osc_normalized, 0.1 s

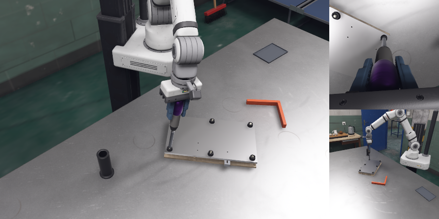R 274 -498 960, -9 -8 -99, -74 -67 12, 34. Base. Camera 449 -1152 1651, -22 67 -71, 95 31 0

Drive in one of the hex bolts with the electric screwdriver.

[0.000, 0.000, 0.000, 0.000, 0.000, 0.000, 0.99, 0.000, 0.000, 0.000]
